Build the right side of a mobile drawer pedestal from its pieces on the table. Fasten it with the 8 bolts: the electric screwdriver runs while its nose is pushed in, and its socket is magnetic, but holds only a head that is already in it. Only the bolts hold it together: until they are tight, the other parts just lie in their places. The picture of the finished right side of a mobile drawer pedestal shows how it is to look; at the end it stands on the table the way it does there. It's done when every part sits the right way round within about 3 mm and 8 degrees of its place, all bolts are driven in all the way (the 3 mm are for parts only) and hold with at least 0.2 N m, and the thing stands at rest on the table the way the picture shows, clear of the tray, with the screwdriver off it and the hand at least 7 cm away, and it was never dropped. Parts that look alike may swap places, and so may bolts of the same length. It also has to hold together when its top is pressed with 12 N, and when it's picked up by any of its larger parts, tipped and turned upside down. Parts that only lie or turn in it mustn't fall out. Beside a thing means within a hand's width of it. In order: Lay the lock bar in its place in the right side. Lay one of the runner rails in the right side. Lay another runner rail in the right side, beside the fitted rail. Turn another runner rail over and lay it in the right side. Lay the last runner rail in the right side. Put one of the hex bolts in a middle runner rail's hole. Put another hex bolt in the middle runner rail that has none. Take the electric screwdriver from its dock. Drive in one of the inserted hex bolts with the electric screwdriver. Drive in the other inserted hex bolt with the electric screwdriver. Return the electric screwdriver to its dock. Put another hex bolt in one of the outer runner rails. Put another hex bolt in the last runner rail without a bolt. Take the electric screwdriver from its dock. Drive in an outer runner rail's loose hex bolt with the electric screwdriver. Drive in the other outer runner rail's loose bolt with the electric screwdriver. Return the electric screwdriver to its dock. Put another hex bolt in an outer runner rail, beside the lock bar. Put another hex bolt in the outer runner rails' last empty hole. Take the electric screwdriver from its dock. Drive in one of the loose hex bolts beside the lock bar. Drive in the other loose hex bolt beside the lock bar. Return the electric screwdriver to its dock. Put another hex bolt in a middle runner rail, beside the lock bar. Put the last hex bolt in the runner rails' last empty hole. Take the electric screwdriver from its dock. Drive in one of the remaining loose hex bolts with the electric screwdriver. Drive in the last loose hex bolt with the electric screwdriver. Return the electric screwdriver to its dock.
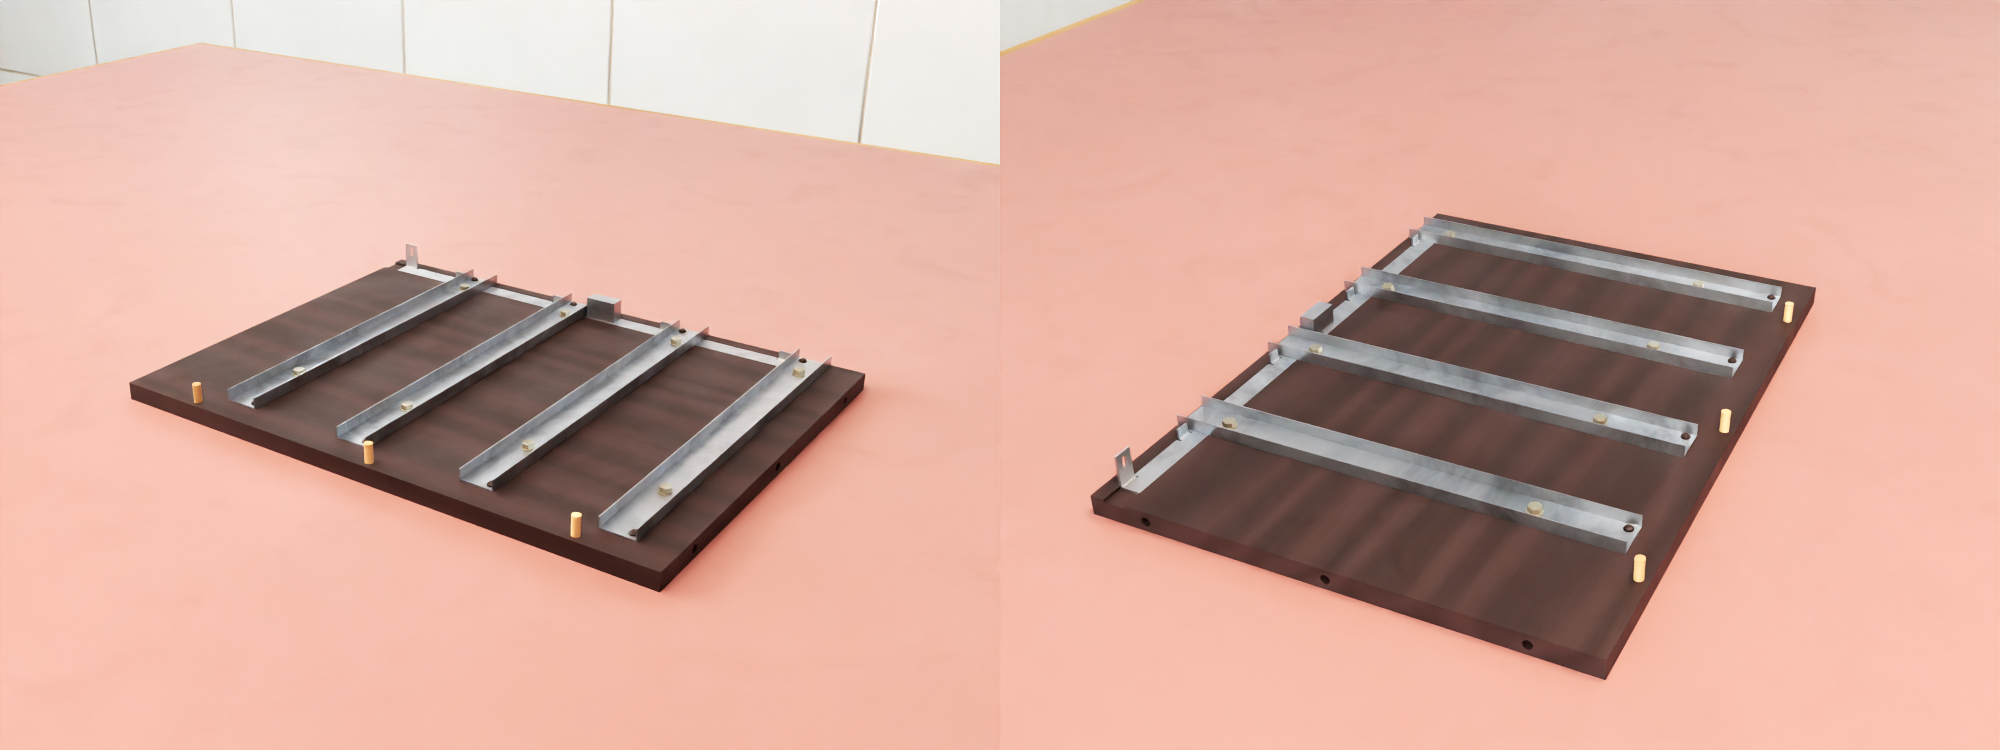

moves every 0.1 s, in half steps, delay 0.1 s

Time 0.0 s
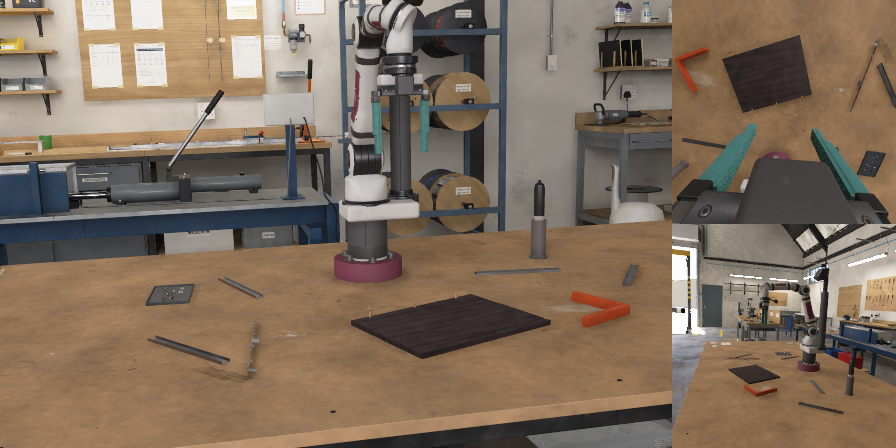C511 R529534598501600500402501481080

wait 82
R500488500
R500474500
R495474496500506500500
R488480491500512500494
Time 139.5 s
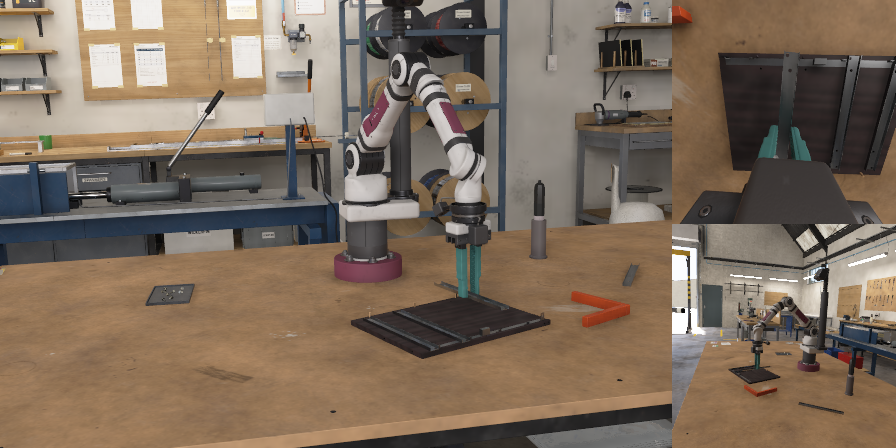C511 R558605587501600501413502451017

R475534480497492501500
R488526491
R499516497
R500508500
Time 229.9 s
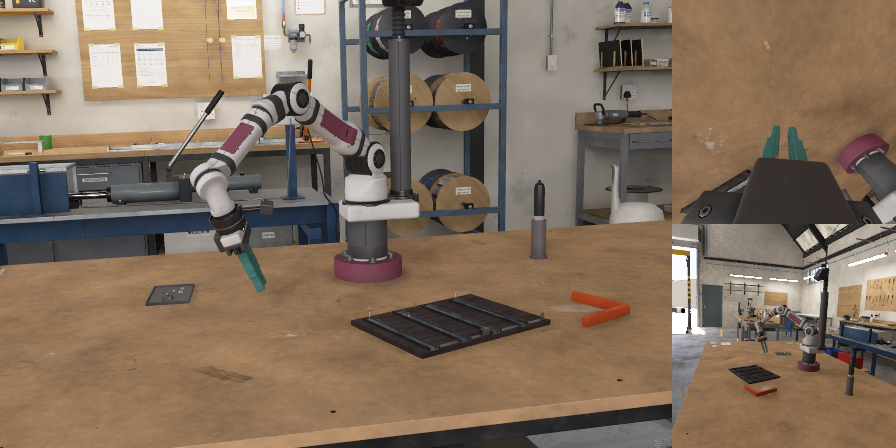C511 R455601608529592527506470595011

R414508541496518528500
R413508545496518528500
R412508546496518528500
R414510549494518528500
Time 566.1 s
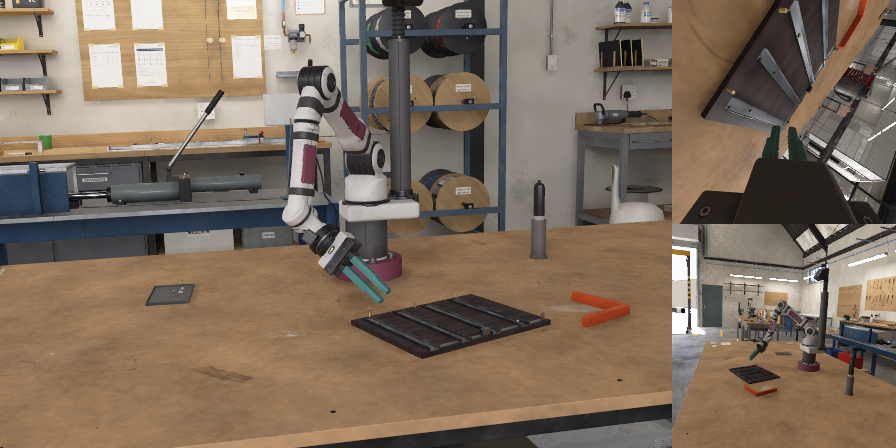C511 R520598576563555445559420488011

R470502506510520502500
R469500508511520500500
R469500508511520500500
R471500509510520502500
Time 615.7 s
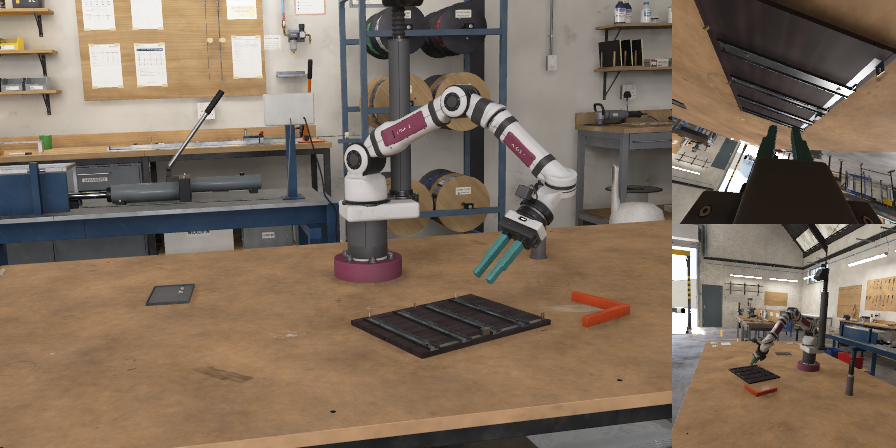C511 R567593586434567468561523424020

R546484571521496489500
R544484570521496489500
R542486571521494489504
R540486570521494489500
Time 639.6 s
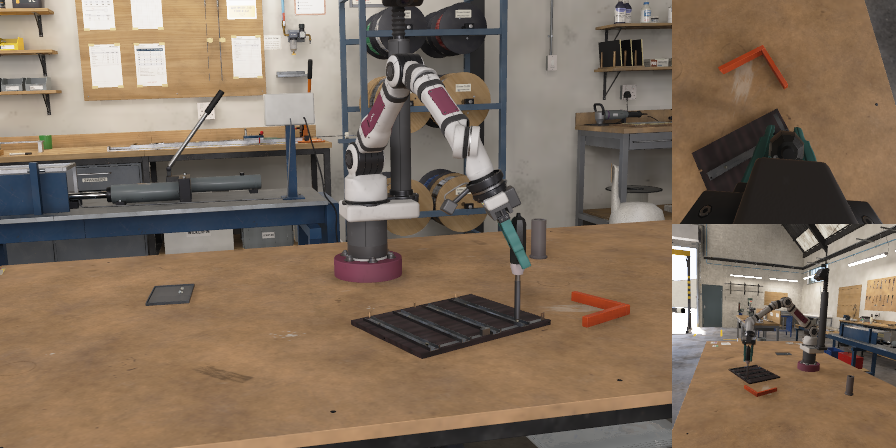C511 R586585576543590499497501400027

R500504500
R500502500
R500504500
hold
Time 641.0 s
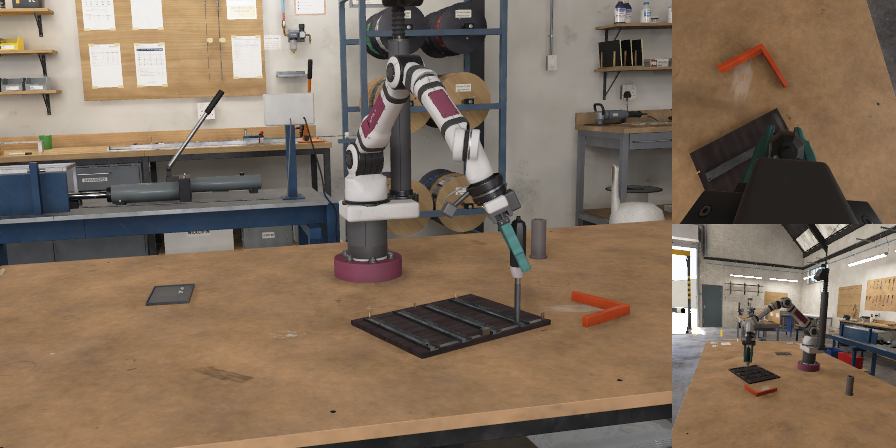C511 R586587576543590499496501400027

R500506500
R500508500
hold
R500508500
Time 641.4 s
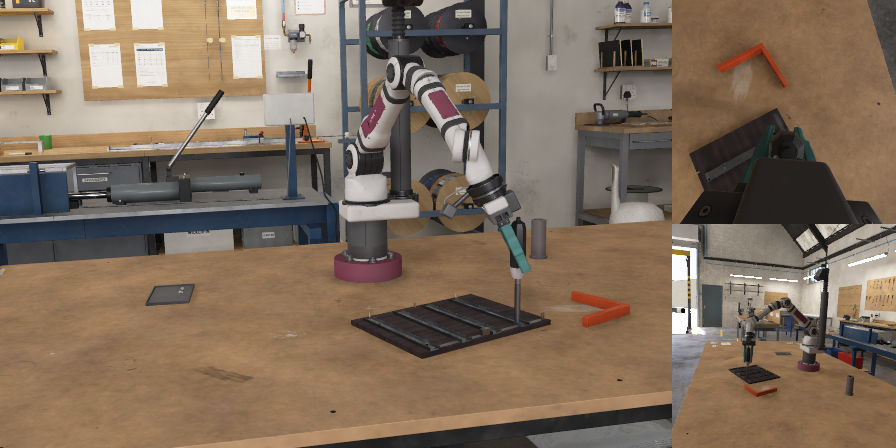C511 R586587576543590500496501400027

hold
hold
hold
hold
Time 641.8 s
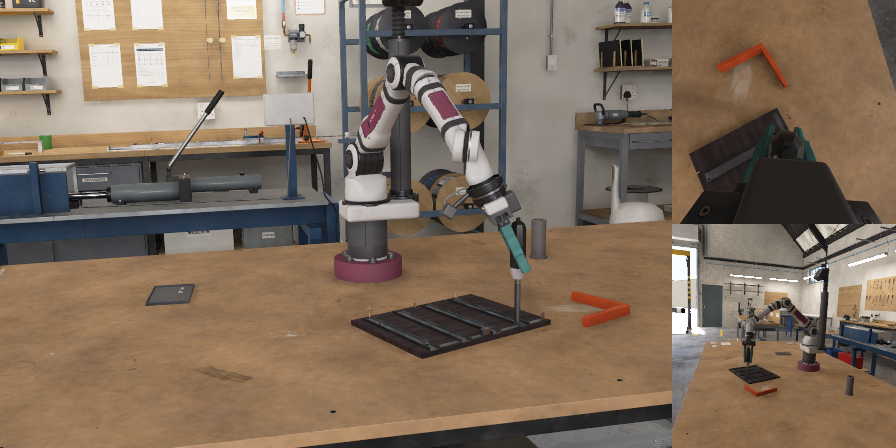C511 R586587576543590500496501400027

hold
hold
hold
hold
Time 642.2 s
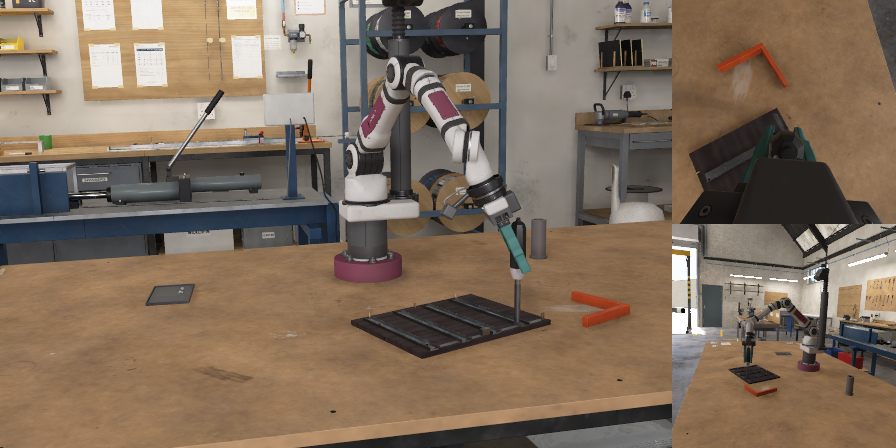C511 R586587576543590500496501400027

hold
hold
hold
hold
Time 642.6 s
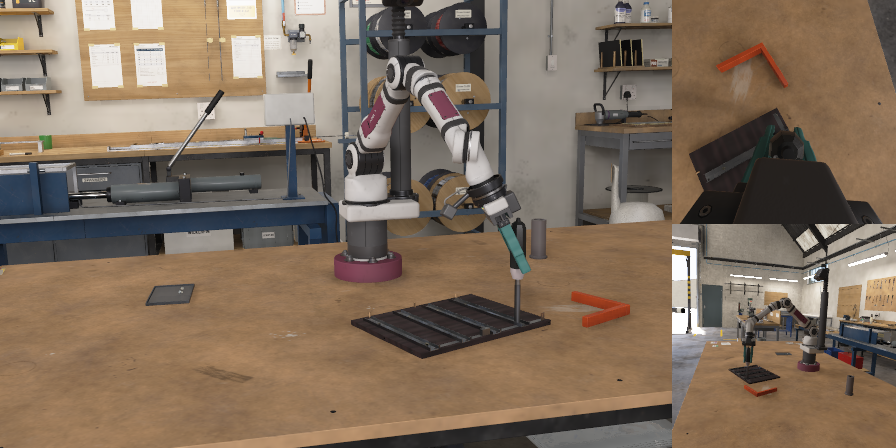C511 R586587576543590500496501400027

hold
hold
hold
R500506500
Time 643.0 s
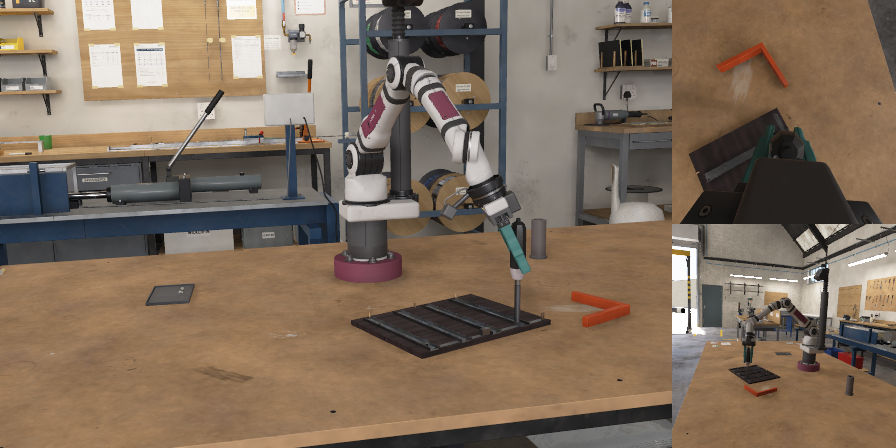C511 R586587576543590500496501400027

hold
R500508500
hold
hold
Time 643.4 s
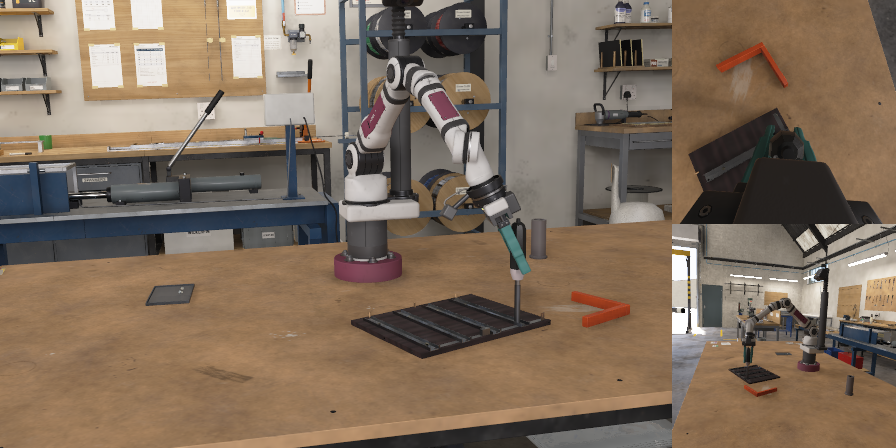C511 R586588576543590500496501400027

hold
R500508500
hold
R500508500
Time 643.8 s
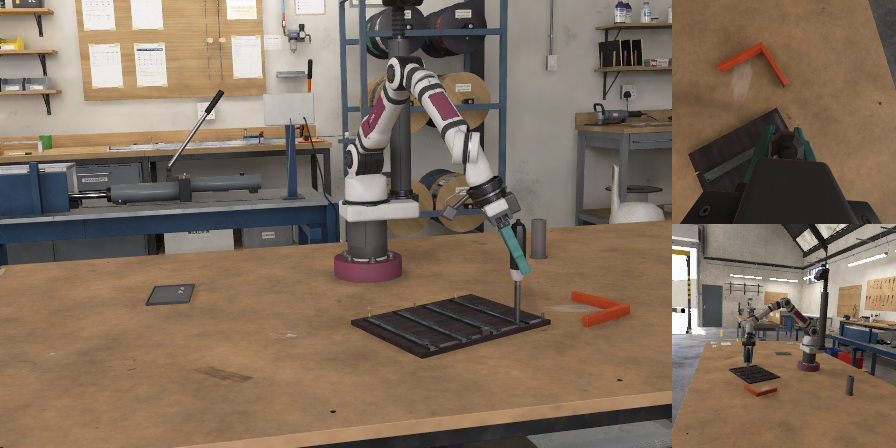C511 R586588576543590500496501400027

hold
R500508500
hold
hold
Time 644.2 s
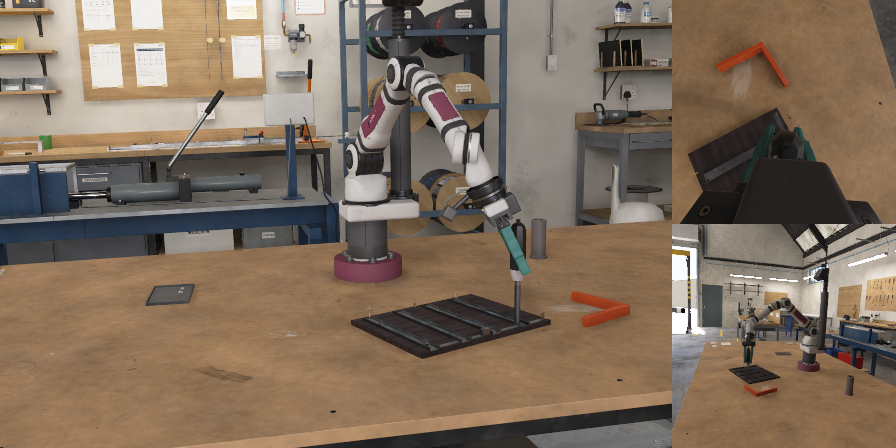C511 R586588576543590500496501400027

hold
hold
hold
hold
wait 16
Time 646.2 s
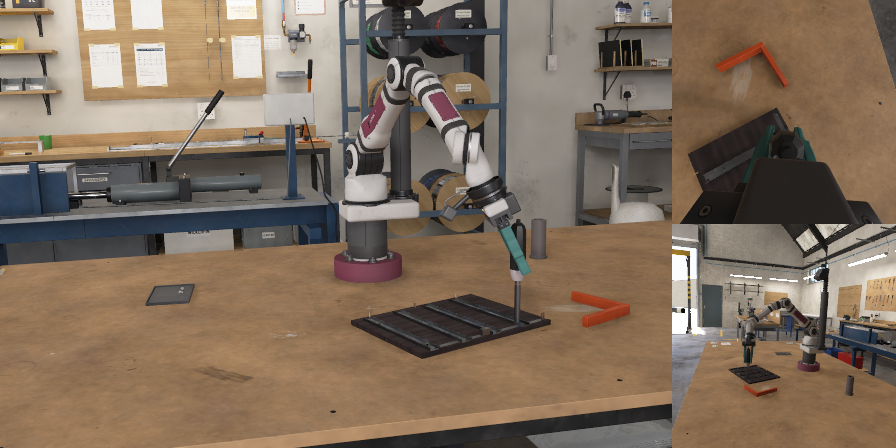C511 R586588576543590500496501400027

hold
R500504500500498500500
R499500502500496500500
R499500502500494500500
R500500500
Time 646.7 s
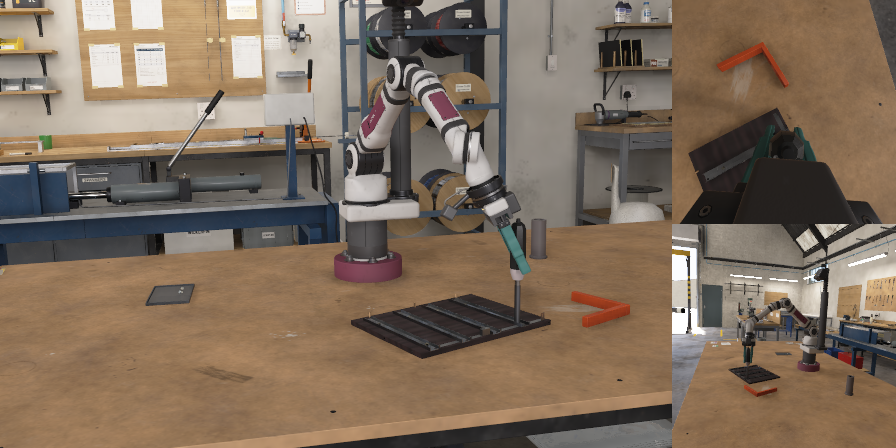C511 R586588576543590500498501400027

R500500500
hold
R500498500
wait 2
R500496500
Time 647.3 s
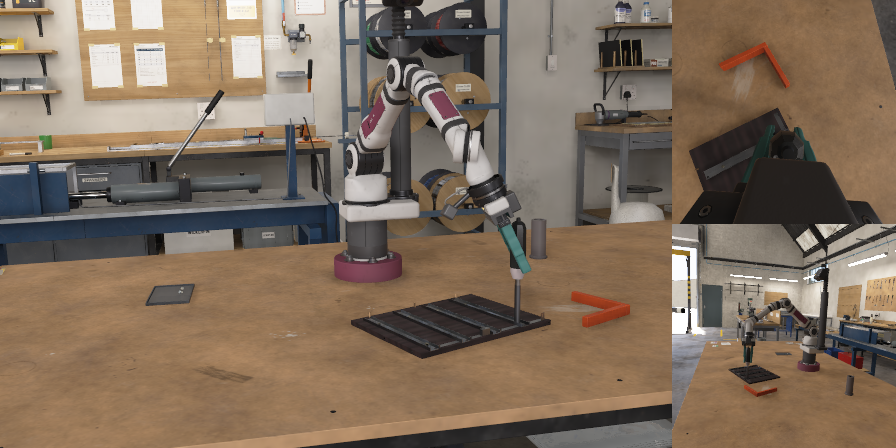C511 R586587576543590501500501400027

hold
hold
R500496500
R500494500
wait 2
R498498499
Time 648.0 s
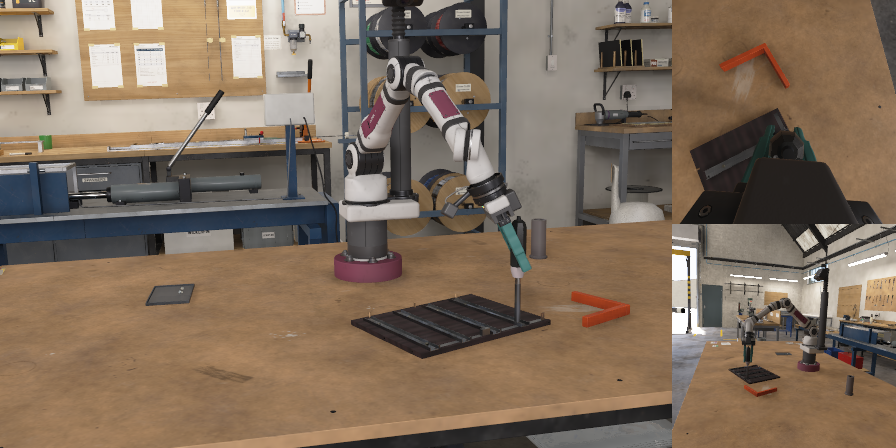C511 R586587576543590501500501400027

R498496499
R500496500
R499496502
R499496502
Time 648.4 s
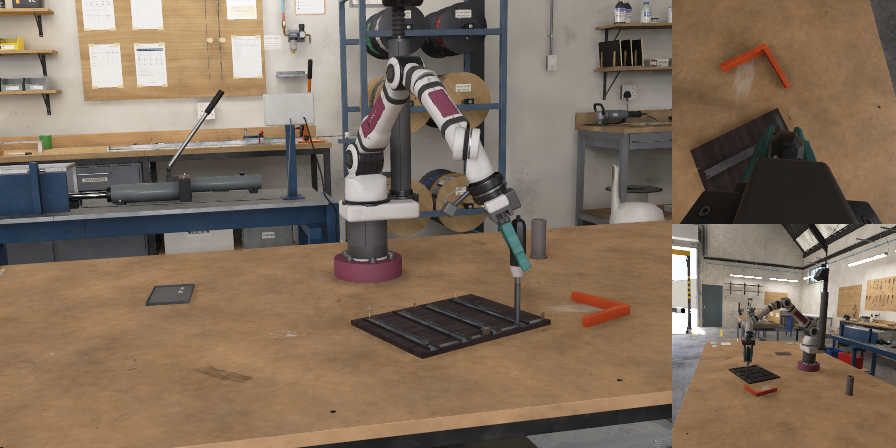C511 R586586576543590501500501400027

hold
hold
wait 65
R497488497500502500500
R491472495499504502500
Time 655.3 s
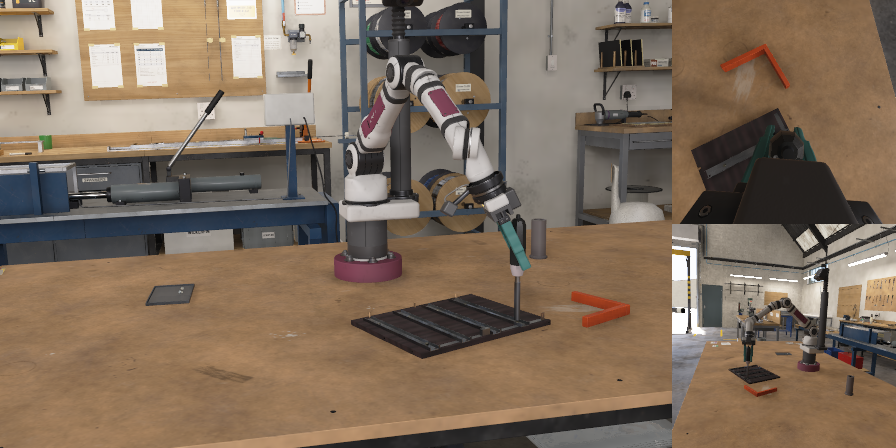C511 R586586576543590501499501400027

R474462484501514503500
R452462467501528503500
R439466458500534504500
R432472458500536504500
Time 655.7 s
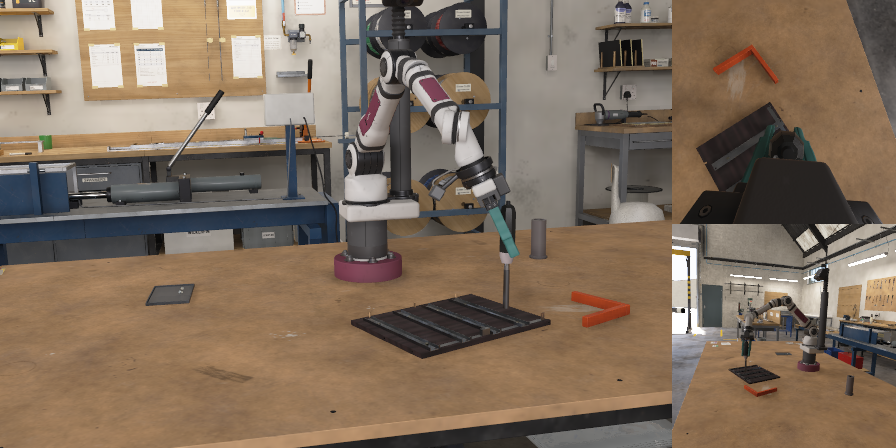C511 R578578571541591495485502401027

R433476456500538504500
R431482455499538504500
R431490455499536502500
R429496455498536499500
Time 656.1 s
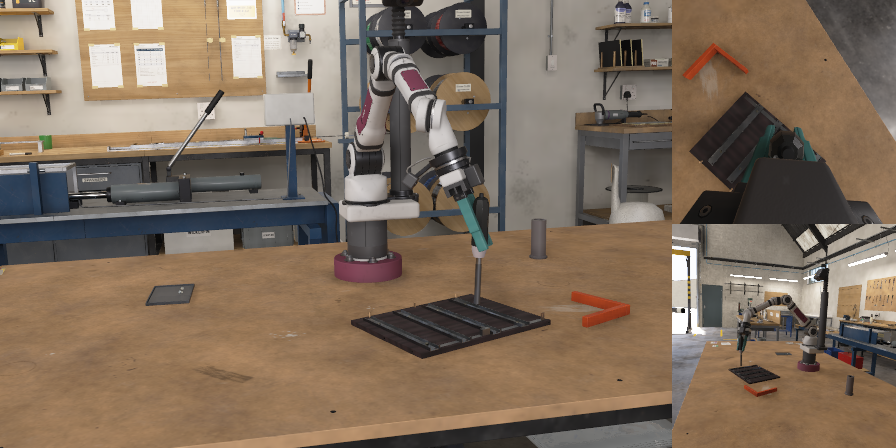C511 R563573560536592484458501409027

R428502454498538499500
R428506454498538499500
R429514455496536499500
R432520458494534498500
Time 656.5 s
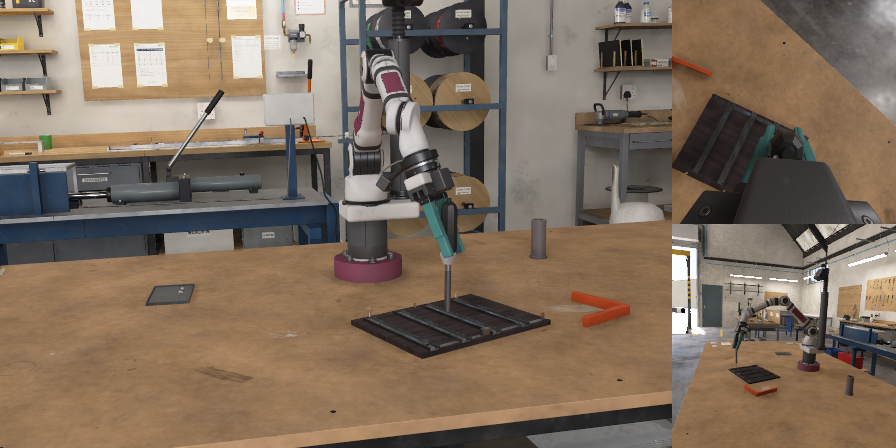C511 R547574550532591474435501424027

R449524470496524499500
R474526484498512499500
R491520495
hold
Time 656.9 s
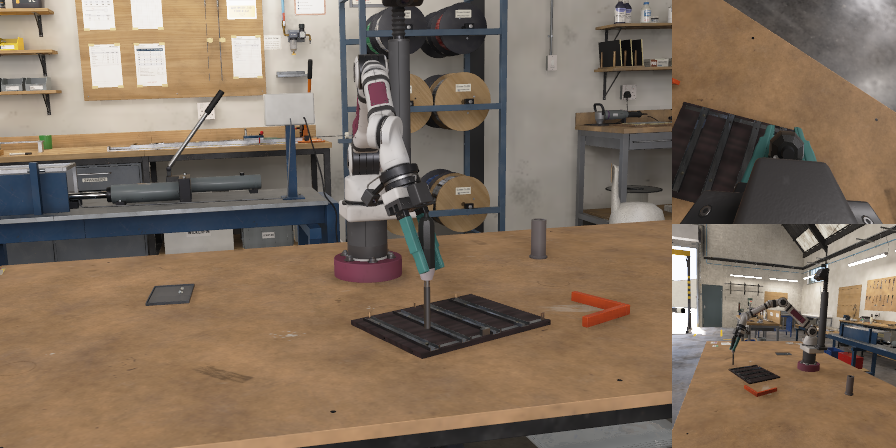C511 R538580544529590468424501435027

R500500500
hold
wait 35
R500502500
R500506500
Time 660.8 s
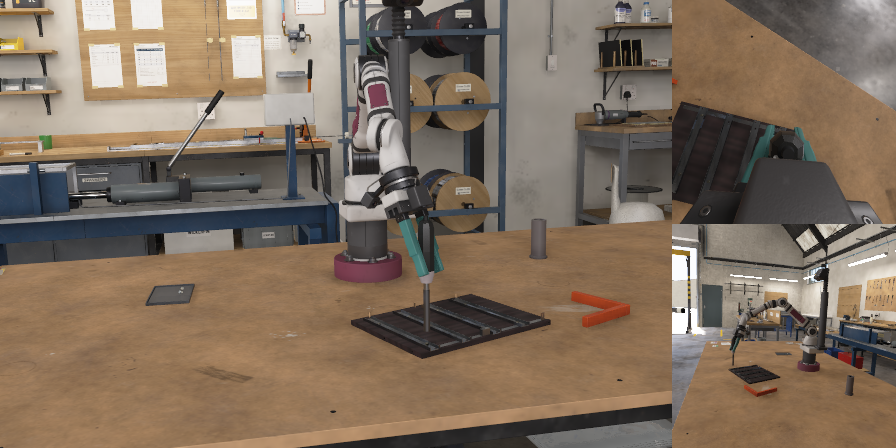C511 R538580544528590468424501435027

R500510500
R499512502500498500500
R499512502
R500512500
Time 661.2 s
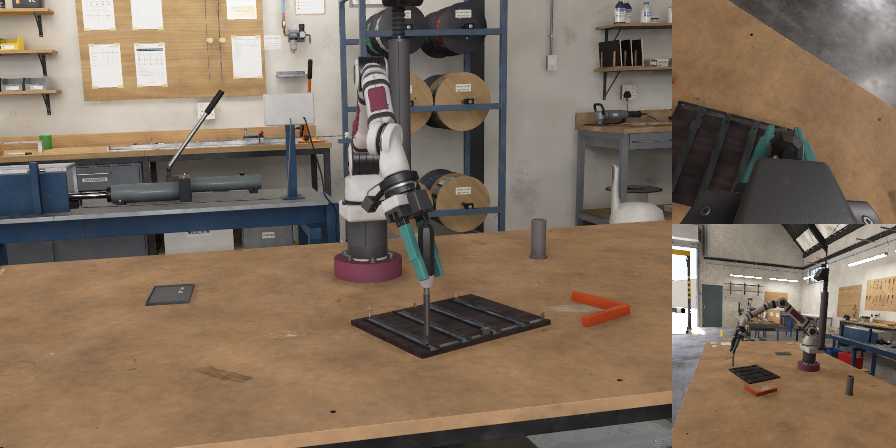C511 R538582544529590468425501434027

R500510500
R500506500500498500500
hold
hold
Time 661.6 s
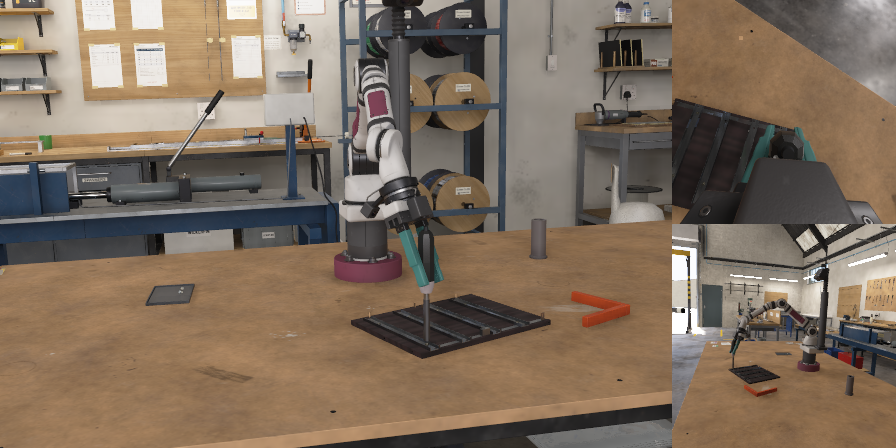C511 R538585544529590468425501434027

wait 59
R500500500
R500504500
R500504500
R500504500
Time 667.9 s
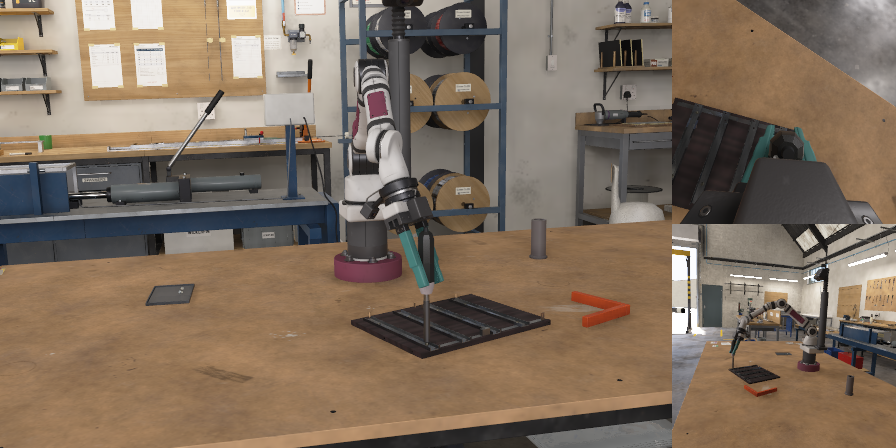C511 R538585544529590469425501433027

R500504500
hold
R500502500
R500502500
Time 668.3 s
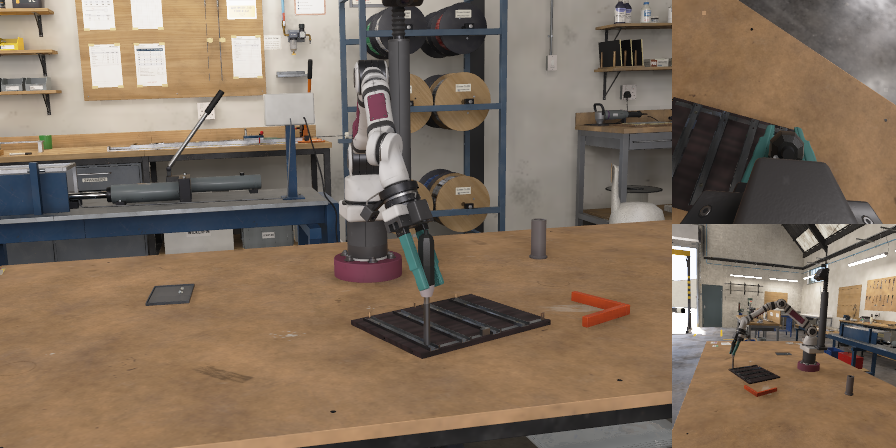C511 R538586544529590469425501433027

R500504500
hold
hold
R500504500
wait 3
R500506500
hold
R500506500
R500508500
hold
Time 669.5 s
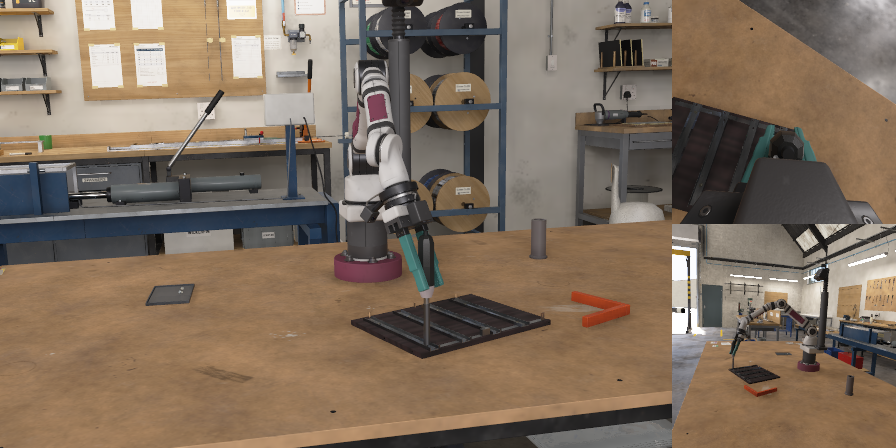C511 R538587544529590469425501433027

hold
hold
hold
hold
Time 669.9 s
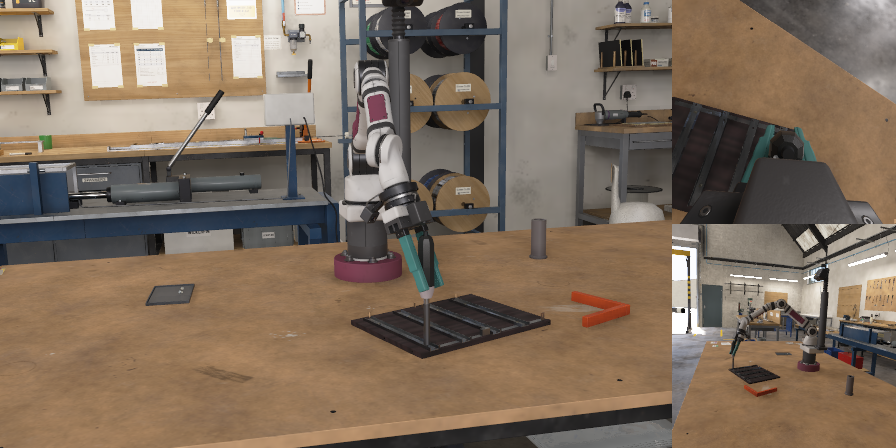C511 R538587544529590469425501433027

hold
hold
hold
hold
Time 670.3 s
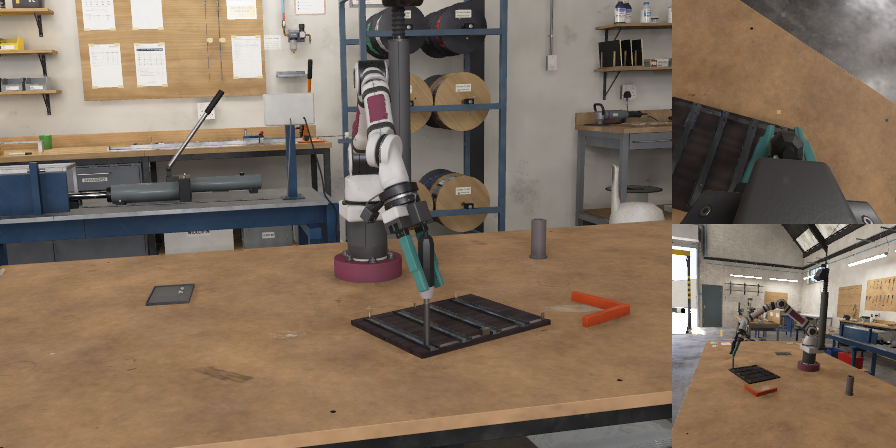C511 R538587544529590469425501433027

hold
hold
hold
hold
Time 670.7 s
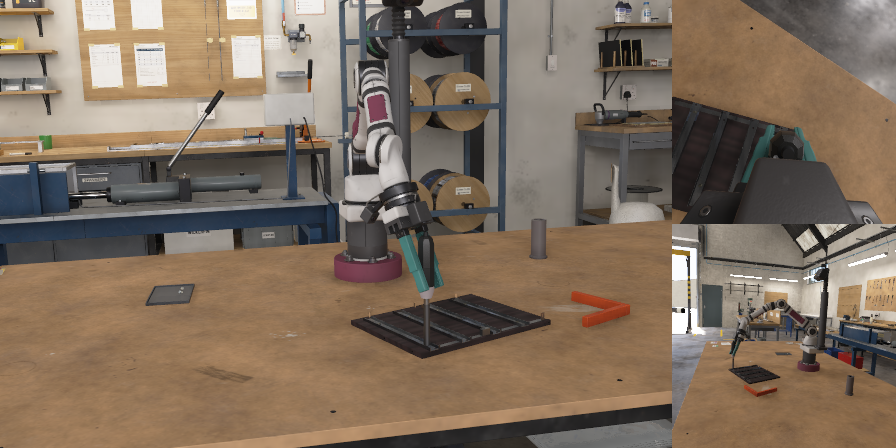C511 R538587544529590469425501433027

hold
hold
hold
R500506500
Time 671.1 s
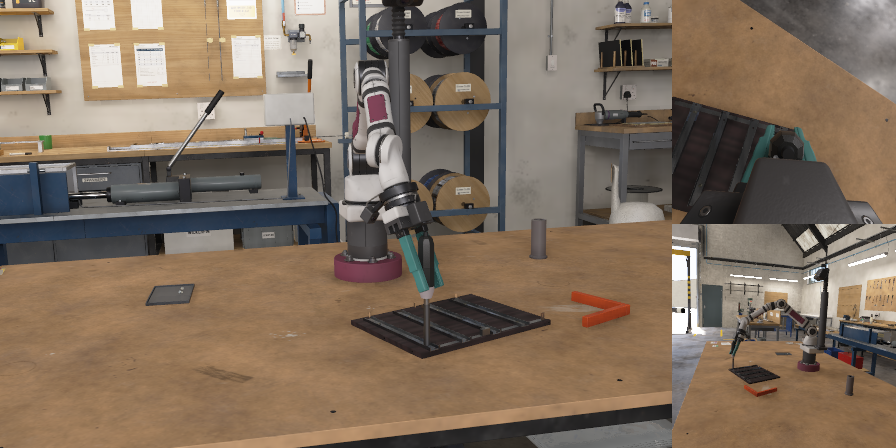C511 R538587544529590469425501433027

hold
R500508500
hold
R500508500
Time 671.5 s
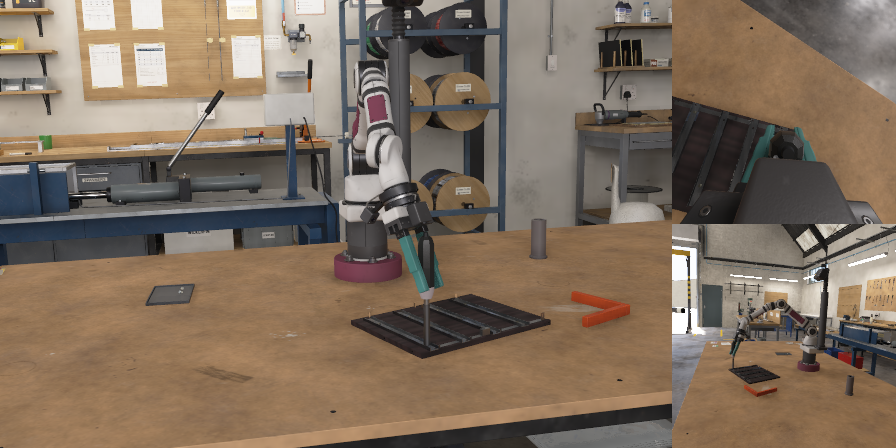C511 R538587544529590469425501433027

hold
R500508500
hold
R500508500
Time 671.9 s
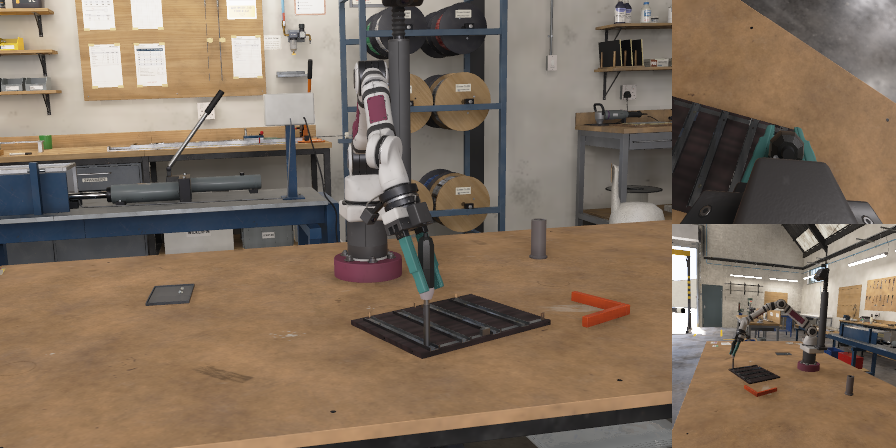C511 R538588544529590469425501433027

hold
R500508500
R500510500
hold
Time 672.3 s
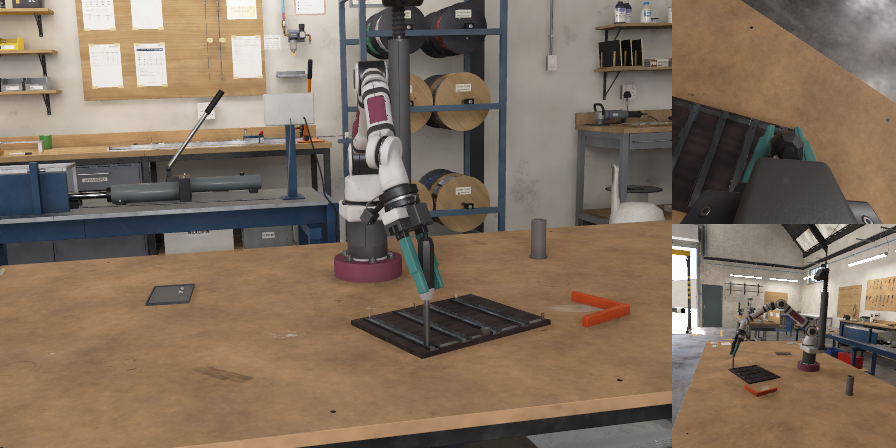C511 R538588544529590469425501433027

hold
hold
R500508500
hold
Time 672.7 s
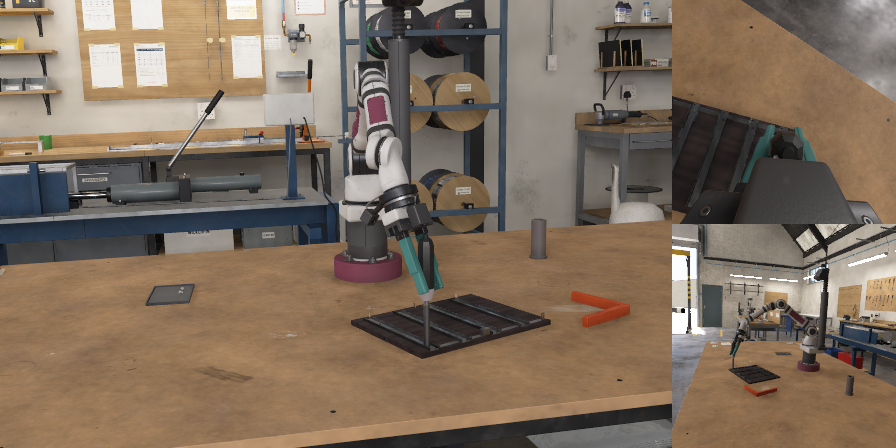C511 R538588544529590469425501433027

R500508500
hold
hold
hold
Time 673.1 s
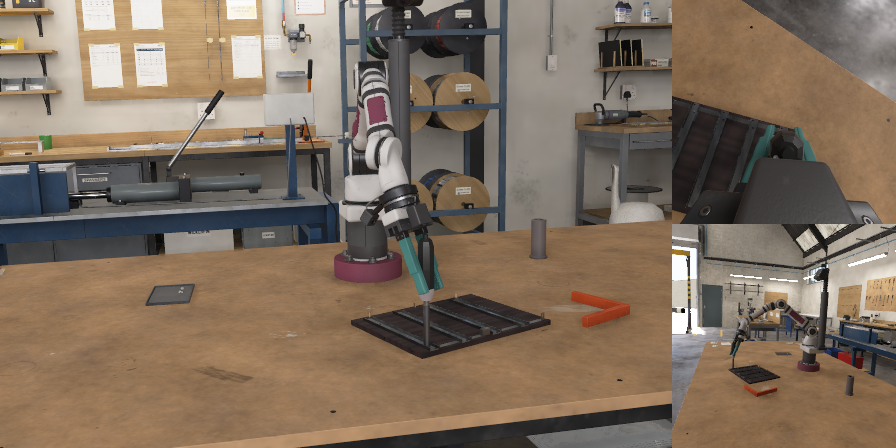C511 R538588544529590469425501433027

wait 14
R500506500500498500500
R500500500500496500500
R500498500500496500500
R500500500
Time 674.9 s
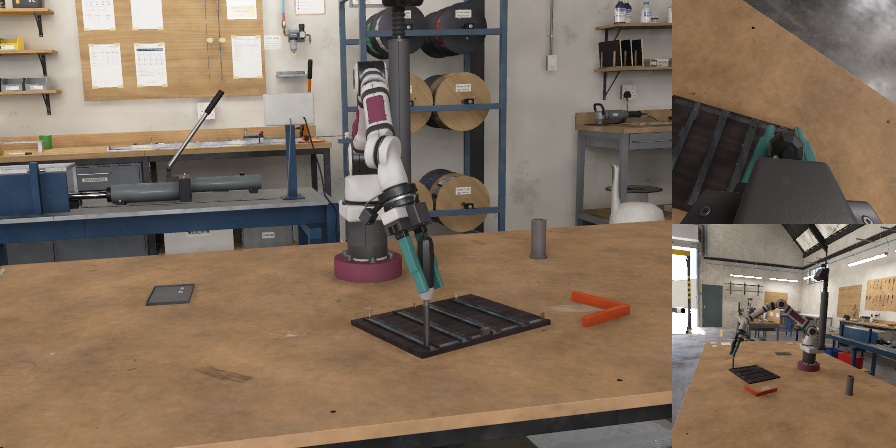C511 R538587545530590469427501432027

R500500500
hold
R502498501
hold
R500496500
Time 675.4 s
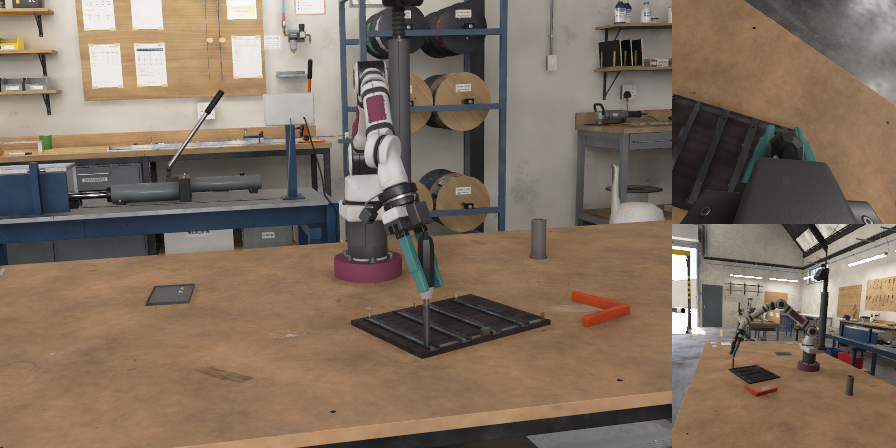C511 R538587545530590469427501432027

R500496500500498500500
R500494500
R500494500500500500500
R500494500
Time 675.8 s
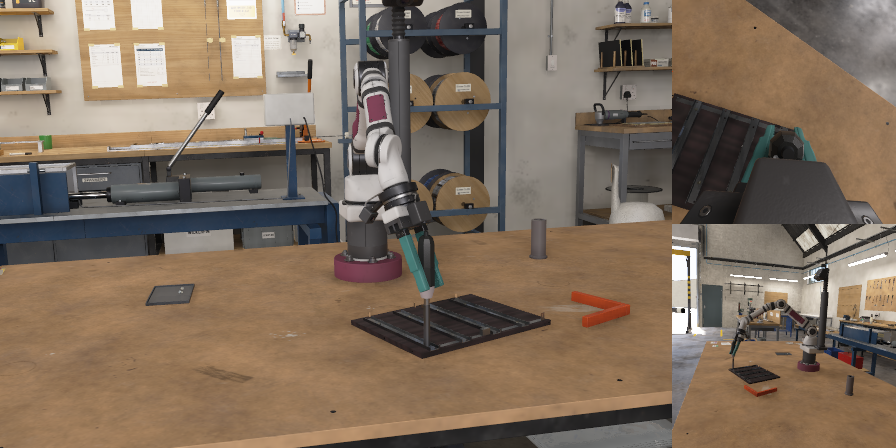C511 R538587545530590469428501431027

R500496500
R500496500
hold
hold
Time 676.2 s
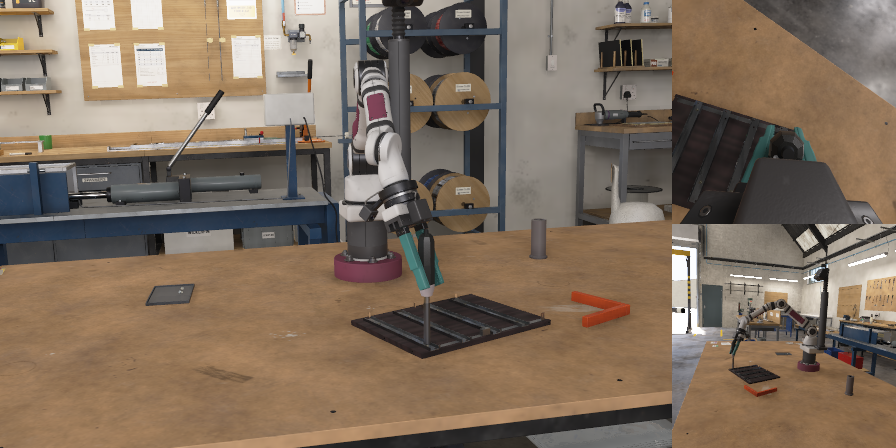C511 R538586544530590469427501431027

hold
R499498502
hold
R498498499
hold
R500498500
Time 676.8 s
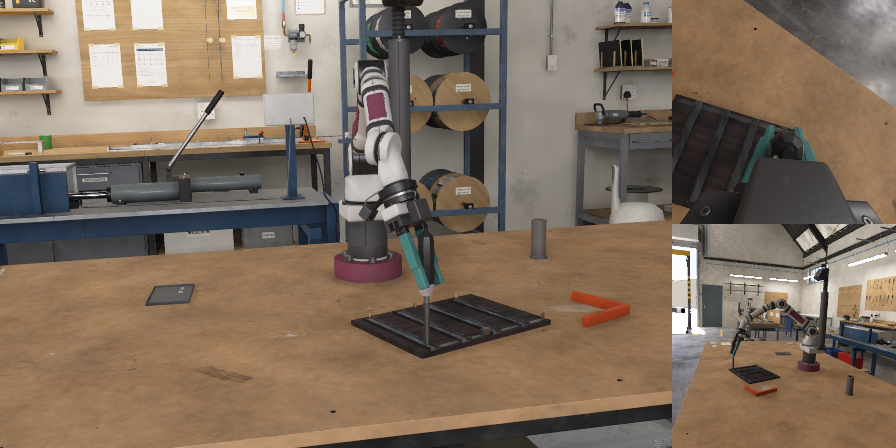C511 R538586545530590469427501431027

hold
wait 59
R502490501
R505474504500498500500
R522466521501494503500
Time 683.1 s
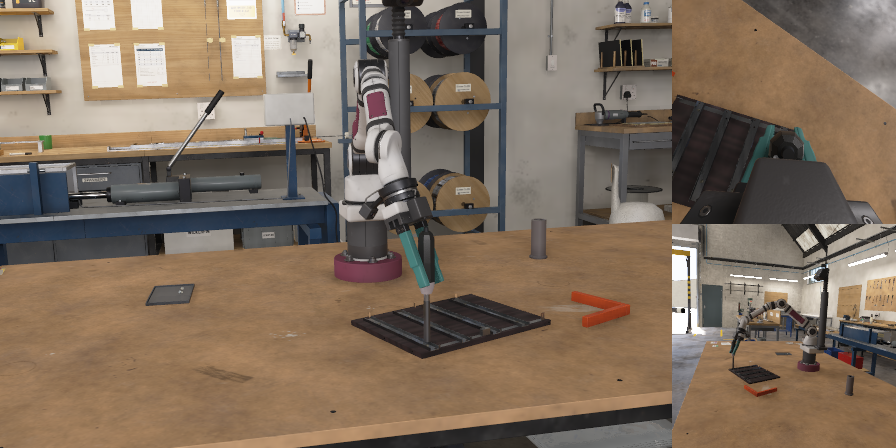C511 R539583545530590469428501431027

R550470544502486507500
R569474562501478509500
R574478572503474510500
R575482575503472510500
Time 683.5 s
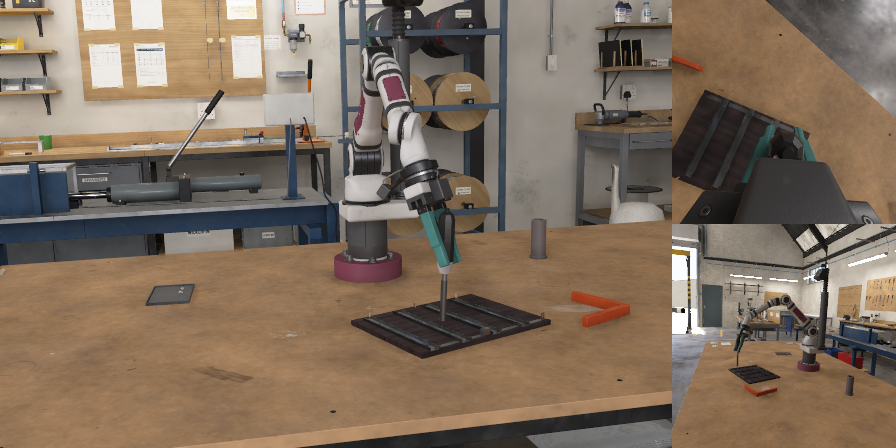C511 R550578555528592473436497423027

R572484576503472510500
R566484576503472510500
R564482575504472508500
R561482576504472508500
